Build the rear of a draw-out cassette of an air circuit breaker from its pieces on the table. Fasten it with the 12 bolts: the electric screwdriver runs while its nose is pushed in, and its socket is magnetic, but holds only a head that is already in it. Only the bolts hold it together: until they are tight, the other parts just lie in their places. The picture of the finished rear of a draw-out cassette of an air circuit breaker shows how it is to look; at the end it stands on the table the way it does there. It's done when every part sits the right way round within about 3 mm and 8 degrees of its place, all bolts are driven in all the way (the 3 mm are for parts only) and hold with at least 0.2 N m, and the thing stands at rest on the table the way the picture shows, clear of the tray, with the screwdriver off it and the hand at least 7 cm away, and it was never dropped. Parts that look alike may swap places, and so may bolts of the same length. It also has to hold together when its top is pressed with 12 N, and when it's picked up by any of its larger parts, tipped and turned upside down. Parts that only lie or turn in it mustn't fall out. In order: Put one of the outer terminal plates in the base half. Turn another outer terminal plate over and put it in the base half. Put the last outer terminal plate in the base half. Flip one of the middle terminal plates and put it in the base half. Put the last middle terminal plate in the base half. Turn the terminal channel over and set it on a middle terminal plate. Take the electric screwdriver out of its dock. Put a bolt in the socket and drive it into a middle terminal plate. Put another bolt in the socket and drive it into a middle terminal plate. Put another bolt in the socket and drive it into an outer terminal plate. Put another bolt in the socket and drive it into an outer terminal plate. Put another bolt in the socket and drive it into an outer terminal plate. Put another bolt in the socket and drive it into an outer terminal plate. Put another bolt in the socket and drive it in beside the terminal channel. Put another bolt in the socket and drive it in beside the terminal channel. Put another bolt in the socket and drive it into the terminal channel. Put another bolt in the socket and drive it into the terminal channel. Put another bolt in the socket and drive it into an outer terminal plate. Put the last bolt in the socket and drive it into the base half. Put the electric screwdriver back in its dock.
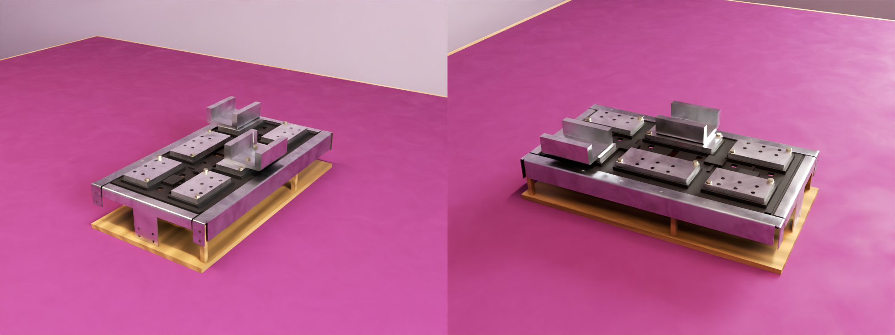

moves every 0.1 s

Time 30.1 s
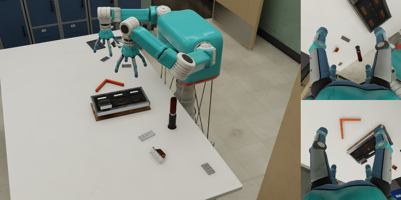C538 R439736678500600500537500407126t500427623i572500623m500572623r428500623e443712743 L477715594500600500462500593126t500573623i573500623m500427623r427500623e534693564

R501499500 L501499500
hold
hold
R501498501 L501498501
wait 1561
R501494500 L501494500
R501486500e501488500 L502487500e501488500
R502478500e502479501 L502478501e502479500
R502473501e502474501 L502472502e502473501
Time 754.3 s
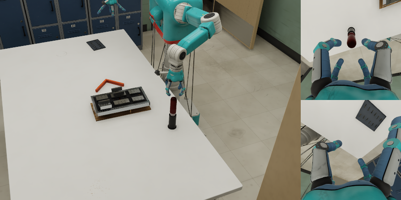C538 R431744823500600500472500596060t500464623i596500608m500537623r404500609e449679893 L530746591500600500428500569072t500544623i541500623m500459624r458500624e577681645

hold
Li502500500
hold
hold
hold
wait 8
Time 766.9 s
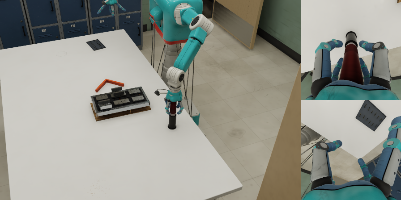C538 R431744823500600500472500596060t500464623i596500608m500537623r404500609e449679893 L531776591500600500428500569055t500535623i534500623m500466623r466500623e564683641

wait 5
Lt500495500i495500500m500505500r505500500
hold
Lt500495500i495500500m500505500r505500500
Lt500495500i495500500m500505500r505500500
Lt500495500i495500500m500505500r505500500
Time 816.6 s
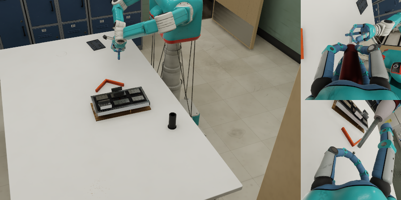C538 R447774736499544410400500502000t500496611i583500618m500504611r417500618e444740856 L452748712485569571444435552026t500521623i521500623m500481622r481500622e519680647

Lt502470480i460508466m510530478r529511480
Lt502470480i460508466m510530478r529511480
Lt502470480i460508466m510530478r529511480
Lt502470480i460508466m510530478r529511480
Lt502470480i460508466m510530478r529511480
Lt502470480i460508466m510530478r529511480
Lt502470480i460508466m510530478r529511480
Lt502470480i460508466m510530478r529511480
Lt502470480i460508466m510530478r529511480
Lt502470480i460508466m510530478r529511480
Lt502470480i460508466m510530478r529511480
Lt502470481i460508467m510530479r529511480
Lt502470481i460508467m510530479r529511480
Lt502470480i460508466m510530478r529511480
Lt502470480i460508466m510530479r529511480
Lt502470480i460508466m510530479r529511480
Lt502470480i460508466m510530478r529511480
Lt502470481i460508467m510530479r529511480
Lt502470481i460508467m510530479r529511480
Lt502470480i460508466m510530479r529511480
Lt502470480i460508466m510530479r529511480
Lt502470480i460508466m510530479r529511480
Lt502470480i460508466m510530479r529511480
Lt502470480i460508466m510530479r529511480
Lt502470480i460508466m510530479r529511480
Lt502470480i460508466m510530479r529511480
Lt502470480i460508466m510530479r529511480
Lt502470480i460508466m510530479r529511480
Lt502470480i460508466m510530479r529511480
Lt502470480i460508466m510530479r529511480
Lt502470480i460508466m510530479r529511480
Lt502470480i460508466m510530479r529511480
Lt502470480i460508466m510530479r529511480
Lt502470480i460508466m510530479r529511480
Lt502470480i460508466m510530479r529511480
Lt502470480i460508466m510530479r529511480
Lt502470480i460508466m510530479r529511480
Lt502470480i460508466m510530479r529511480
Lt502470480i460508466m510530479r529511480
Lt502470480i460508466m510530479r529511480
Lt502470480i460508466m510530479r529511480
Lt502470480i460508466m510530479r529511480
Lt502470480i460508466m510530479r529511480
Lt502470480i460508466m510530479r529511480
Lt502470480i460508466m510530479r529511480
Lt502470480i460508466m510530479r529511480
Lt502470480i460508466m510530479r529511480
Lt502470480i460508466m510530479r529511480
Lt502470480i460508466m510530479r529511480
Lt502470480i460508466m510530479r529511480
Lt502470480i460508466m510530479r529511480
Lt502470480i460508466m510530479r529511480
Lt502470480i460508466m510530479r529511480
Lt502470480i460508466m510530479r529511480
Lt502470480i460508466m510530479r529511480
Lt502470480i460508466m510530479r529511480
Lt502470480i460508466m510530479r529511480
Lt502470480i460508466m510530479r529511480
Lt502470480i460508466m510530479r529511480
Lt502470480i460508466m510530479r529511480
Lt502470480i460508466m510530479r529511480
Lt502470480i460508466m510530479r529511480
Lt502470480i460508466m510530479r529511480
Lt502470480i460508466m510530479r529511480
Lt502470480i460508466m510530479r529511480
Lt502470480i460508466m511530479r529511480
Lt502470480i460508466m511530479r529511480
Lt502470480i460508466m511530479r529511480
Lt502470480i460508466m511530479r529511480
Lt502470480i460508466m511530479r529511480
Lt502470480i460508466m511530479r529511480
Lt502470480i460508466m511530479r529511480
Lt502470480i460508466m511530479r529511480
Lt502470480i460508466m511530479r529511480
Lt502470480i460508466m511530479r529511480
Lt502470480i460508466m511530479r529511480
Lt502470480i460508466m511530479r529511480
Lt502470480i460508466m511530479r529511480
Lt502470480i460508466m511530479r529511480
Lt502470480i460508466m511530479r529511480
Lt502470480i460508466m511530479r529511480
Lt502470480i460508466m511530480r529511480
Lt502470480i460508466m511530480r529511480
Lt502470480i460508466m511530480r529511480
Lt502470480i460508466m511530480r529511480
Lt502470480i460508466m511530480r529511480
Lt502470480i460508466m511530480r529511480
Lt502470480i460508466m511530480r529511480
Lt502470480i460508466m511530480r529511480
Lt502470480i460508466m511530480r529511480
Lt502470480i460508466m511530480r529511480
Lt502470480i460508466m511530480r529511480
Lt502470480i460508466m511530480r529511480
Lt502470480i460508466m511530480r529511480
R501497499t500503498i501500499r499500500 Lt502470480i460508466m511530480r529511480
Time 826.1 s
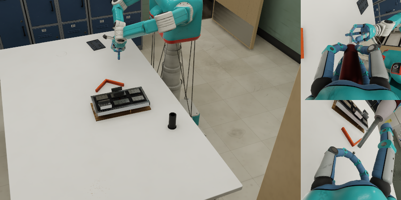C538 R447774736499544410400500502000t500496611i583500618m500504611r417500618e444740856 L452748712485569571444435552027t500521623i521500623m500481622r481500622e519680647

R500495498i502500499m500497498r498500499 Lt502470480i460508466m511530480r529511480
R500494497t500502499i503500498r497500498 Lt502470480i460508466m511530480r529511480
R500493496i504500497m500498498r496500498 Lt502470480i460508466m511530480r529511480
R501494497500499499500i504500497r496500497 Lt502470480i460508466m511530480r529511480
R501495498i504500497r497500498 Lt502470480i460508466m511530480r529511480
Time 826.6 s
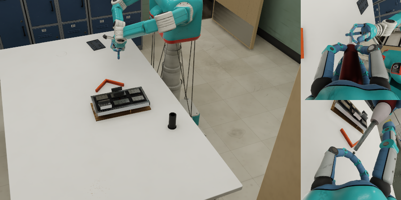C538 R447772734499544410400501501000t500496611i587500615m500504612r411500615e443738854 L452748712485569571444435552027t500521623i521500623m500481622r481500622e519680647

R501496499i503500498r496500497 Lt502470480i460508466m511530480r529511480
R501498499i503500498 Lt502470480i460508466m511530480r529511480
R502497499m500498499r494500495 Lt502470480i460508466m511530480r529511480
R502498499 Lt502470480i460508466m511530480r529511480
Ri501500499 Lt502470480i460508466m511530480r529511480
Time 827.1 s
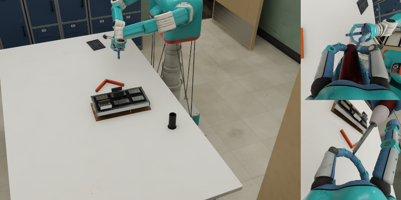C538 R447771734500544410400501501000t500496611i591500613m500505612r409500613e442738853 L452748712485569571444435552027t500521623i521500623m500481622r481500622e519680647

R501499500501500501500 Lt502470480i460508466m511530480r529511480
R501499500502500501500 Lt502470480i460508466m511530480r529511480
R501498499502500501500 Lt502470480i460508466m511530480r529511480
R501498499503499501500 Lt502470480i460508466m511530480r529511480
R501498500504499502500i501500500 Lt502470480i460508466m511530480r529511480
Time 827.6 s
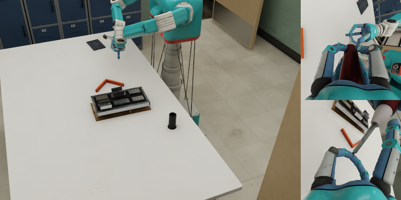C538 R447771733500547412400499500000t500496611i592500612m500505612r409500613e441736852 L452748712485569571444435552027t500521623i521500623m500481622r481500622e519680647

R501498501504499502500 Lt502470480i460508466m511530480r529511480
R501497500504499502500 Lt502470480i460508466m511530480r529511480
R500497500504499502500i500500499 Lt502470480i460508466m511530480r529511480
R501498500505499502500i501500499 Lt502470480i460508466m511530480r529511480
R500497500505499502500i501500499 Lt502470480i460508466m511530480r529511480
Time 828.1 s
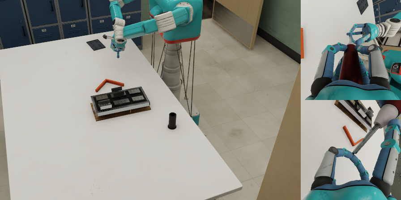C538 R447771733499554416400496498000t500496611i592500612m500505612r409500613e439731849 L452748712485569571444435552027t500521623i521500623m500481622r481500622e519680647

Rt500501499i500500501 Lt502470480i460508466m511530480r529511480
R500497500502500501500i499500501 Lt502470480i460508466m511530480r529511480
R501497501503500501500 Lt502470480i460508466m511530480r529511480
R501497501i501500499 Lt502470480i460508466m511530480r529511480
R501497501 Lt502470480i460508466m511530480r529511480
